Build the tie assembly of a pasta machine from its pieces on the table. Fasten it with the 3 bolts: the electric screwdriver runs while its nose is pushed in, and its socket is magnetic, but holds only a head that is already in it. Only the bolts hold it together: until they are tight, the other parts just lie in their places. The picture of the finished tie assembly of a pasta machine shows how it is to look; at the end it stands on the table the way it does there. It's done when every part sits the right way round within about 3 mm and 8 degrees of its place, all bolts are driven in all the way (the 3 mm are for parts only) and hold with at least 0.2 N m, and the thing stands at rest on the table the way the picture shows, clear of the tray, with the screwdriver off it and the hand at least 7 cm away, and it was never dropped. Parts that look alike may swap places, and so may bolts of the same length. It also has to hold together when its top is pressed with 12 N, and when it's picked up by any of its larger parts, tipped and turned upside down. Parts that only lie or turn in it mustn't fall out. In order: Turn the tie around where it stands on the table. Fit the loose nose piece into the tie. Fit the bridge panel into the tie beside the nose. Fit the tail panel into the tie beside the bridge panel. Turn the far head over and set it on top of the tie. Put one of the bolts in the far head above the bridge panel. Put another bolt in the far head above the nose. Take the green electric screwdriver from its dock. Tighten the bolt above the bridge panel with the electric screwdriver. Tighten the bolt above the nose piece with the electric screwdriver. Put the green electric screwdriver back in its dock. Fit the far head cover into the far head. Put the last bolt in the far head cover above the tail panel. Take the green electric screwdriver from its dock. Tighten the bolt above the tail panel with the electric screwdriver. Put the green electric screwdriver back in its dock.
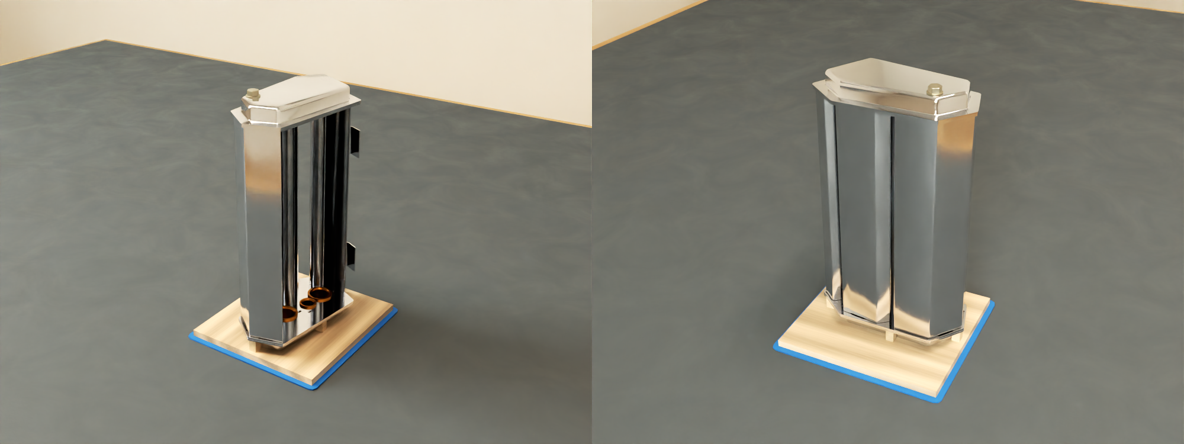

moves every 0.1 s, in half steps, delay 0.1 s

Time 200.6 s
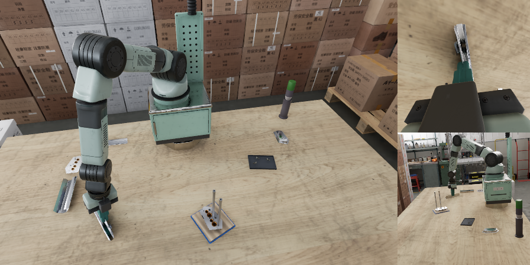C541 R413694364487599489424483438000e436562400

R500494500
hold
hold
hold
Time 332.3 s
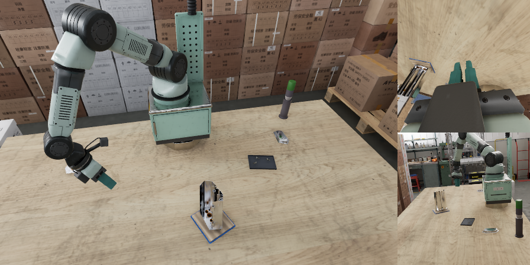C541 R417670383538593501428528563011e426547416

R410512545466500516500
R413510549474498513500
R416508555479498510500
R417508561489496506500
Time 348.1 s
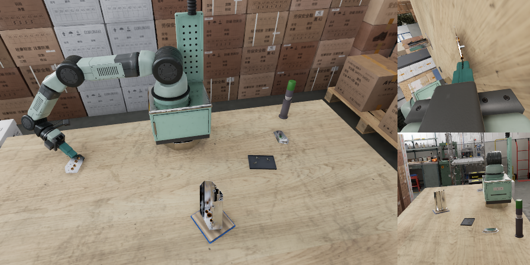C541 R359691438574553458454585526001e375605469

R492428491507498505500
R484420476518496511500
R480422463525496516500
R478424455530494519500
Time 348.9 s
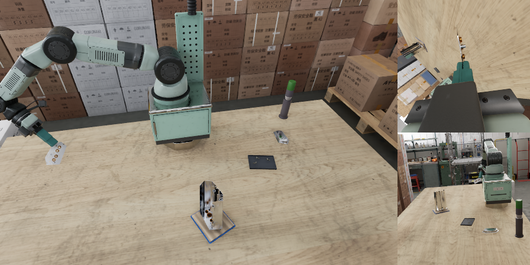C541 R354661424561577483437561547001e386570449

R510460450530500519500
R516464451530502521500
R522466450530504523500
R528470447528504524500
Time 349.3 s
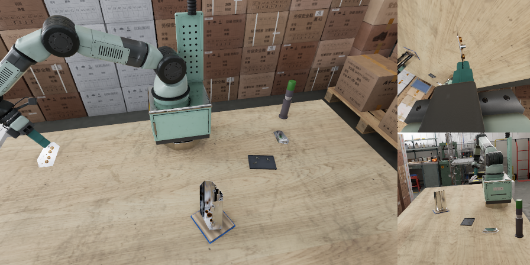C541 R357652413547588501429537560001e397560436

R530478448526504524500
R532484450527506526500
R534490452527506526500
R539498453525506526500
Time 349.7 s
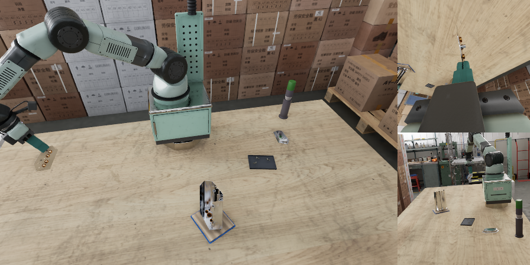C541 R363648402530594518427510568001e410553424

R542508460523506527500
R546516462523504529500
R547524466523504529500
R548528472523504531500
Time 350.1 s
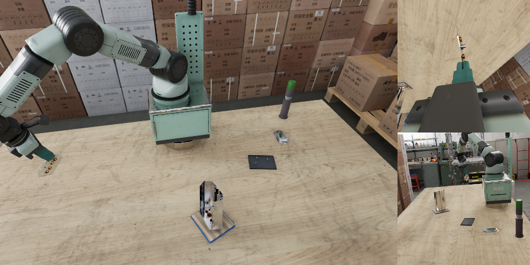C541 R373650393511593534430483570001e424553412

R547532478521502531500
R548538484519500531500
R549544488519500531500
R546546494520498533500
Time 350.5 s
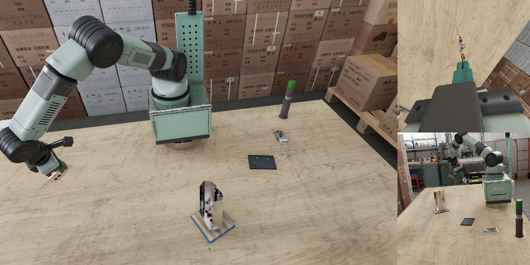C541 R382657389493588547437460567001e436556403

R541546501518496534500
R537548506517494532500
R533550513517492532500
R526550522517490532500
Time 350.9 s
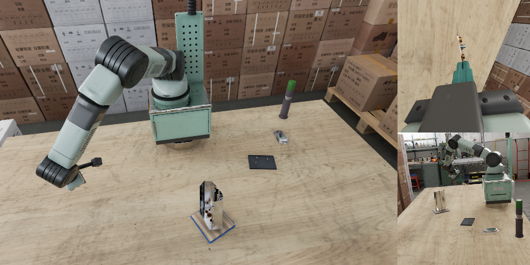C541 R392669389469575559450434557001e457569390

R521548529517490530500
R517542530516492526500
R514540524514492522500
R507534519511494514500
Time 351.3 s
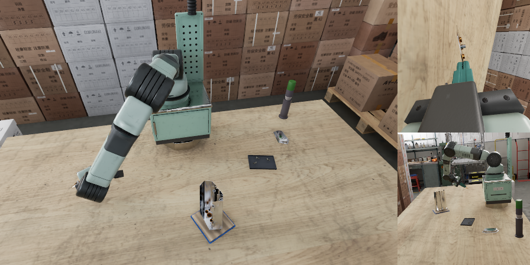C541 R396679395450558564462419545001e471584385

R504530512505496507500
R503528504
R500526502500500502500
R500526502
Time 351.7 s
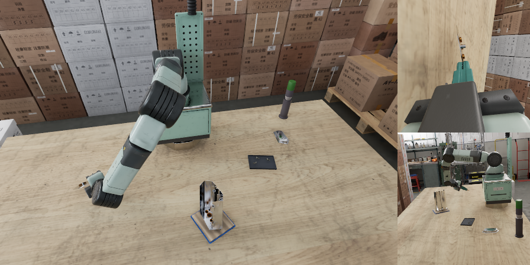C541 R397685397445553565466415541001e473591384

R500522500
R500512498
hold
hold
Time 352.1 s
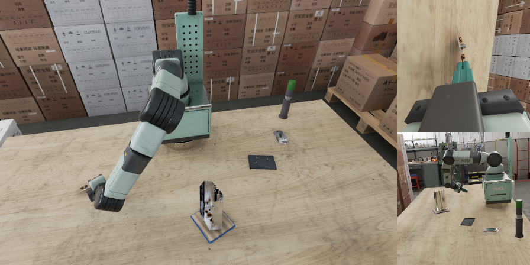C541 R397689397445553565466415541001e473594384

hold
hold
R500500500500500500514
R500500500500500500507
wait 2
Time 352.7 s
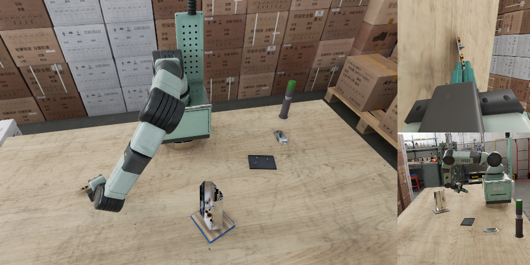C541 R397689397445553565466415541013e473594384

hold
hold
hold
R498498502
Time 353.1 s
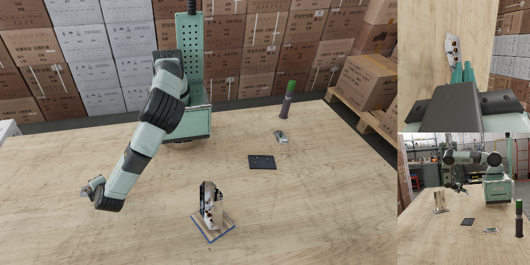C541 R397689397445553565466415541006e473594384

R498498502500500500506
R500500500
R502506500500500500512
R504512497
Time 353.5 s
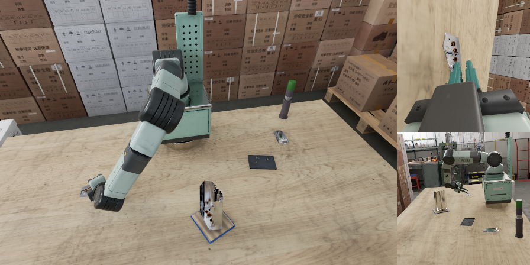C541 R397689397445553565466415541019e473594384

R503516495
R503516495500500498500
R504516497497500496500
R502514498490500491500
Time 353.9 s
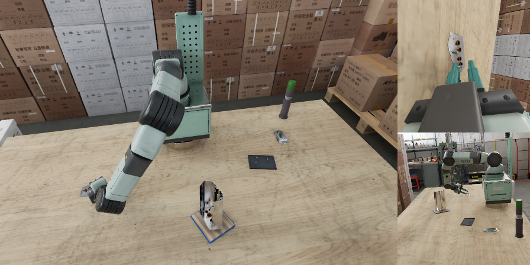C541 R397692397446554565466416541020e472596383

R502510500484500489505
R502506498479500485500
R504504497479500483500
R503504495479500481500
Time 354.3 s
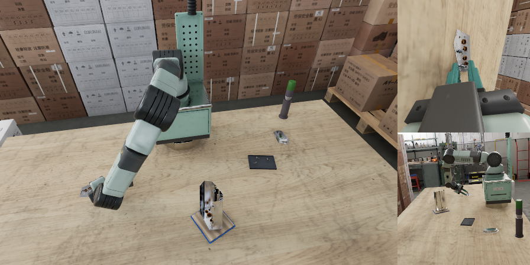C541 R398694396450564559459423549022e469591384

R505504495479500481497
R505502493479500481500
R505502493479500483500
R503496495479500483500
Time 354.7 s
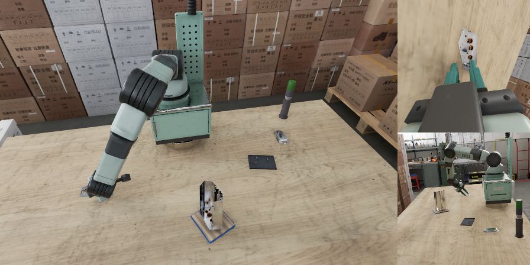C541 R399695395460579547450438560024e461580386

R501488496481500483540
R500474498486502488540
R498464500493502495540
R492464501491508495540
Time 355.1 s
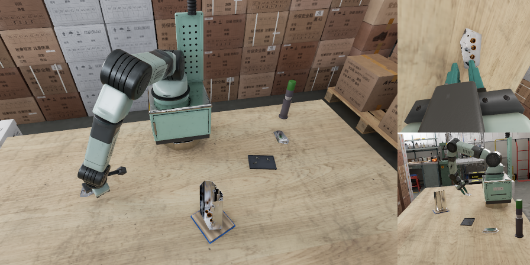C541 R399691394470588536444453568033e452567392

R485472505484516490500
R481480505480520489500
R480486503478520488500
R480488503478520488500
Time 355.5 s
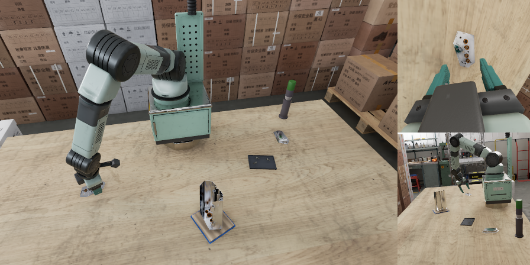C541 R396686395478593529449464578066e444560397

R478486504478520488500
R478484504478522488500
R478484504478522490500
R482486503480518489500
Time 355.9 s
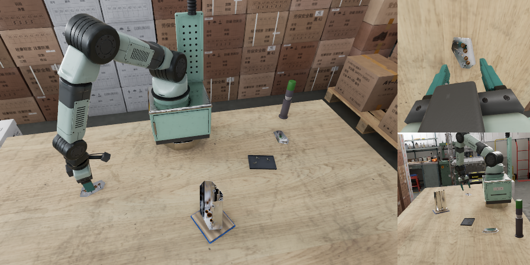C541 R391683396491599514461484591066e427552411

R482486503480516489500
R484488503485514492500
R488490502489510496500
R494496501495504497500
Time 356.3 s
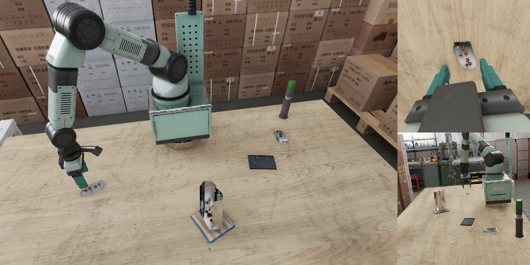C541 R388680397499600501471498596066e418549420

hold
hold
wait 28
R500502500
R500510500500492500500
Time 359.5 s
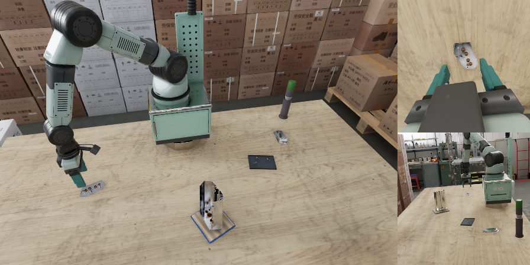C541 R387680397500600500472500596066e417549421

R500520502500484500500
R503530504500476500500
R503536504500472500500
R502536502500472500500
